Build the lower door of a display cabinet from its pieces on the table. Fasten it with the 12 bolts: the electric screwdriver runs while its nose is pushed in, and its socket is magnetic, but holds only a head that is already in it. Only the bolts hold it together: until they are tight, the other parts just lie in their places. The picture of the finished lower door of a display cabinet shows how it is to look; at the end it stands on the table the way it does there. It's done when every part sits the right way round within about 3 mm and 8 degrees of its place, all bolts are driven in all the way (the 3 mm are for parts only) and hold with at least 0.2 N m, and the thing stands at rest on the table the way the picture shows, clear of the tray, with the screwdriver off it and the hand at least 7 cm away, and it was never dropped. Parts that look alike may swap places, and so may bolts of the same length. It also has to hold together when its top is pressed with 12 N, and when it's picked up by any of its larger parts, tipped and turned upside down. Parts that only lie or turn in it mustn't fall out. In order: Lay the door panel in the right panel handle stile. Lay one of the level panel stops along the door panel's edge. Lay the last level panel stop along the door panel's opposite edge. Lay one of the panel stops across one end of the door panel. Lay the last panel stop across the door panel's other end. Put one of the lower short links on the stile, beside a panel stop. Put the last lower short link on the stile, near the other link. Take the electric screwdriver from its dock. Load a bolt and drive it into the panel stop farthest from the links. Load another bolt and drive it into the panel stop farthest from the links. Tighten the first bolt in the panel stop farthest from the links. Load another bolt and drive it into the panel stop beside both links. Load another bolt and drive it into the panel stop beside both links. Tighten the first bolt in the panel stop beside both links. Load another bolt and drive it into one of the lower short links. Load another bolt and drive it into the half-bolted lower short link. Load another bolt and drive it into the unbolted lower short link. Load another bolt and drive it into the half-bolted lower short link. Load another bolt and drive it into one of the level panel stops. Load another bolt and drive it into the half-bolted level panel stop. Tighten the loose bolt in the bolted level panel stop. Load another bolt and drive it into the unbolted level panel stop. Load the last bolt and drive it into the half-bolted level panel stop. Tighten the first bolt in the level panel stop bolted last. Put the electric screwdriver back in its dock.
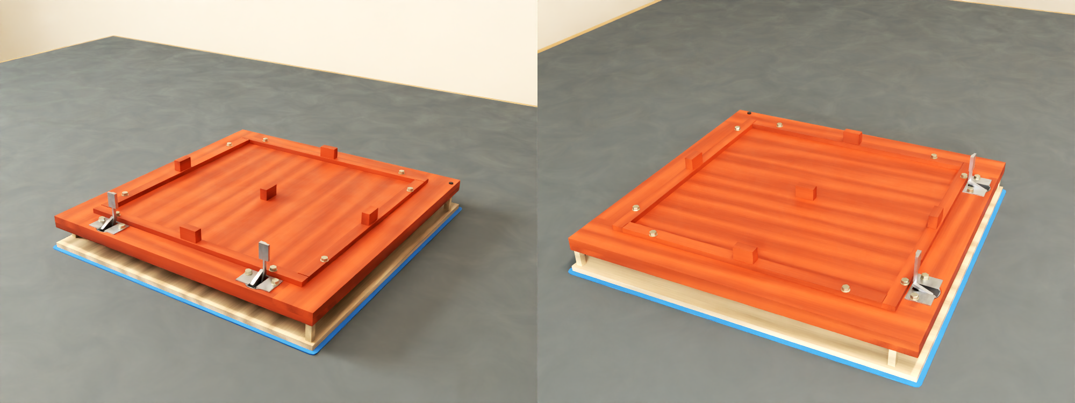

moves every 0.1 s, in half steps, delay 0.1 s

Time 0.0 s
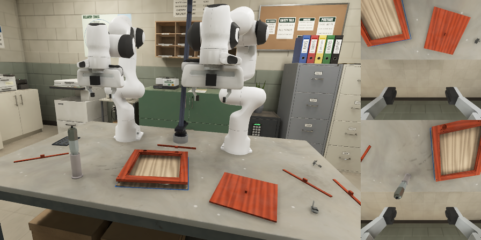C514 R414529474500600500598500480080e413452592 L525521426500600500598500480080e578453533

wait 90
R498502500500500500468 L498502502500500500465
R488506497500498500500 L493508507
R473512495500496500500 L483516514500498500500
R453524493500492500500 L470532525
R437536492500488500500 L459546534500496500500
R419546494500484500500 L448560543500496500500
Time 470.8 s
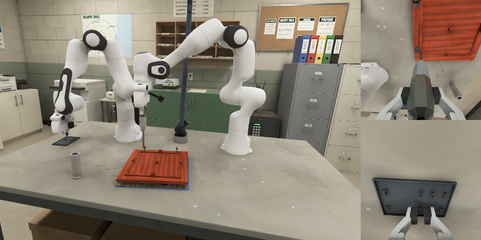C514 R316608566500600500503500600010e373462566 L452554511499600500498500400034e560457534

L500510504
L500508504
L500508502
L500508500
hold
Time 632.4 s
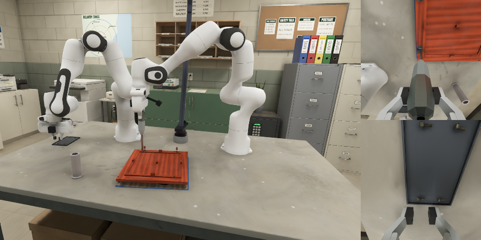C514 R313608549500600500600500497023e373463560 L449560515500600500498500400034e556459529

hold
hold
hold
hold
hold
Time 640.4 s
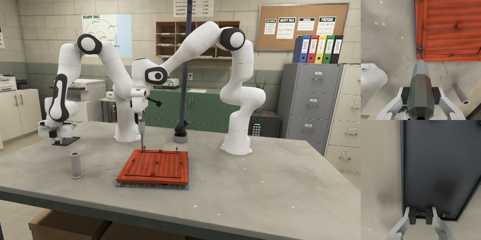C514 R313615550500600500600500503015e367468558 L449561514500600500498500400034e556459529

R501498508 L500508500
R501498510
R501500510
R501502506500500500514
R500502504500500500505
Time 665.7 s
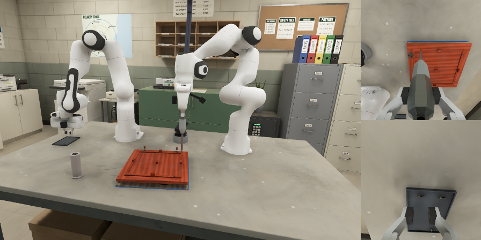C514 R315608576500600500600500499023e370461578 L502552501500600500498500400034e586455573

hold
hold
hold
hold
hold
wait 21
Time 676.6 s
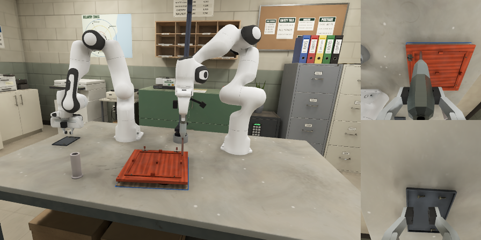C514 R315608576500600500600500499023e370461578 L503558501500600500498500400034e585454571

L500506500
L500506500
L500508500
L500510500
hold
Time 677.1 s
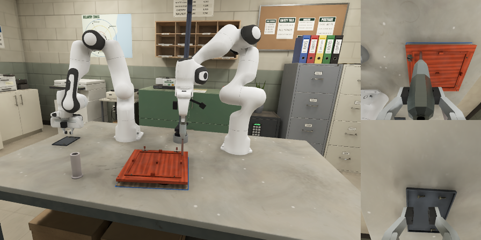C514 R315608576500600500600500499023e370461578 L503559501500600500498500400034e584454570

hold
hold
hold
hold
hold
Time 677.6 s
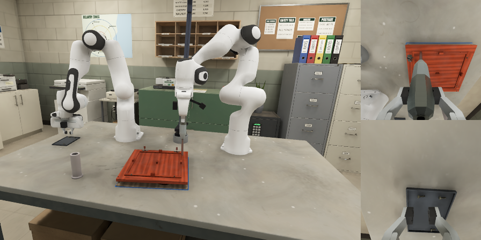C514 R315608576500600500600500499023e370461578 L503559501500600500498500400034e584454570

hold
hold
hold
hold
hold
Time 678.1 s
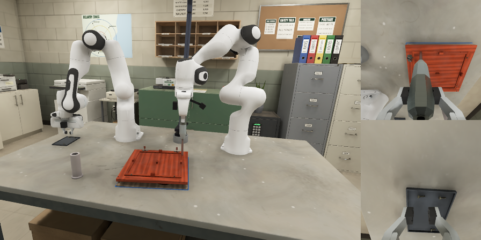C514 R315608576500600500600500499023e370461578 L503559501500600500498500400034e584454570

hold
hold
hold
hold
hold
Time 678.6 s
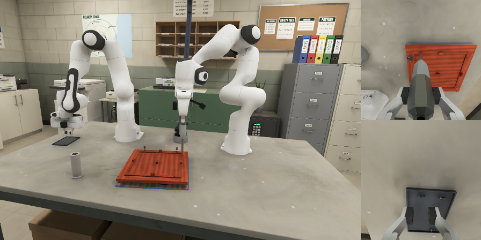C514 R315608576500600500600500499023e370461578 L503559501500600500498500400034e584454570

hold
hold
hold
hold
hold
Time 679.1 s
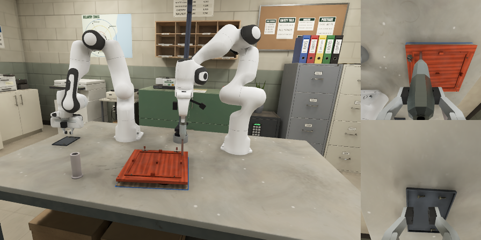C514 R315608576500600500600500499023e370461578 L503559501500600500498500400034e584454570

hold
hold
hold
hold
hold
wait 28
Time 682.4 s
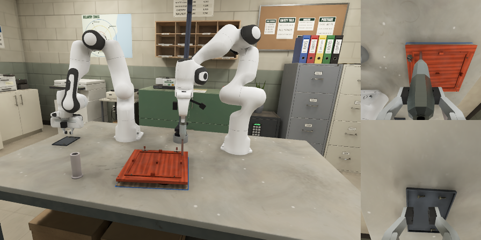C514 R315608576500600500600500499023e370461578 L503559501500600500498500400034e584454570

hold
hold
hold
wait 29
R500504500500502500500
R500510500500504500500
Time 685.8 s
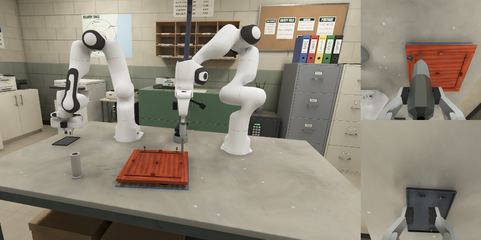C514 R315608576499600500600501499023e370461578 L503559501500600500498500400034e584454570

R500518498500506500500
R500526498500508500500
R500526500
R500522500500502500500
R500514500
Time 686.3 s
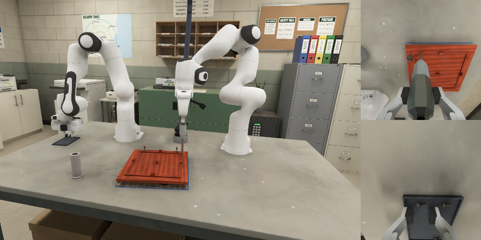C514 R315614576500600500600500494023e365464577 L503559501500600500498500400034e584454570

R502508500
R500502500
hold
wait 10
R500500500500500500488
hold
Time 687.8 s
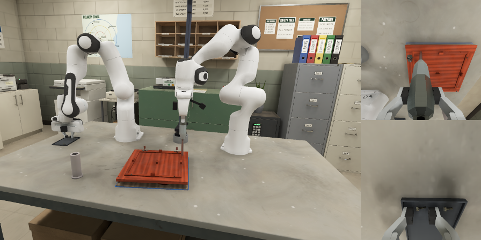C514 R315615576500600500600500494023e363466577 L503559501500600500498500400034e584454570

hold
hold
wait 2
R500498498
R499496492
R499498488
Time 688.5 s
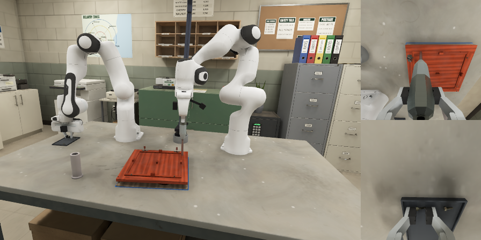C514 R315615576500600500600500493015e363466577 L503559501500600500498500400034e584454570

R499500490
R499502494500500500514
R500502496500500500505
hold
hold
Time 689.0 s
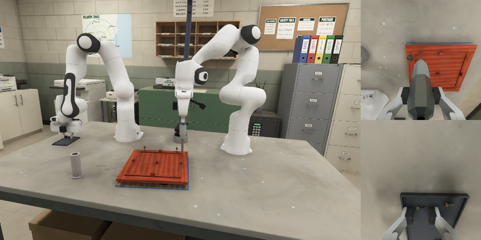C514 R315615574500600500600500493027e363466576 L503559501500600500498500400034e584454570

hold
R500496502
R500492502
R498490500
R500488498500500500492
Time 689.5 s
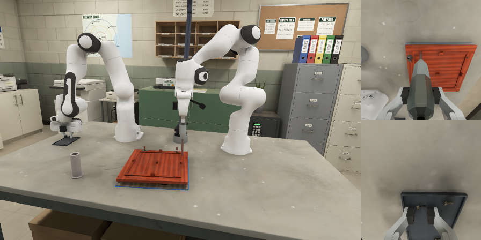C514 R315614574500600500600500493020e364465576 L503559501500600500498500400034e584454570

R500488500500490500500
R500492500500474500500
R500496502500444500500
R502498502500414500500
R502500504500396498500
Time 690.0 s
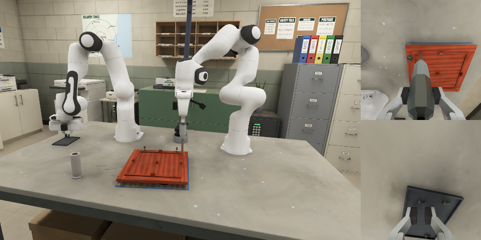C514 R315612574499600500597500523012e366464578 L503559501500600500498500400034e584454570

R504500502500392498500
R502500502498394500500
R504500502498396500500
R504502502500412500500
R504502502500436500500
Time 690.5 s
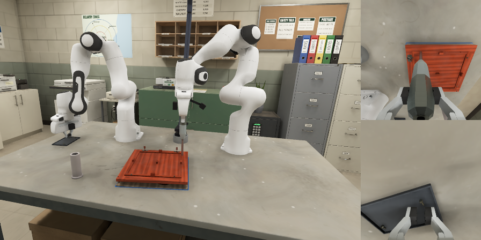C514 R316612575500600500534500594012e366464585 L503559501500600500498500400034e584454570

R502502502498464500500
R502502502498484500500
R504506502500494498500
R504510504500496498500
R502512502500496500500
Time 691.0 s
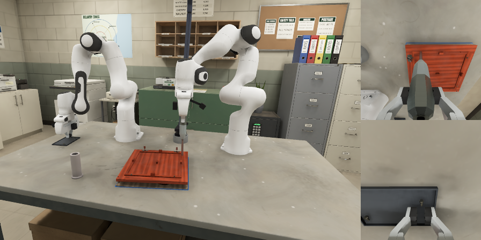C514 R317613575500600500508500600012e365464587 L503559501500600500498500400034e584454570

R502512502
R502508500
R500504500
hold
hold
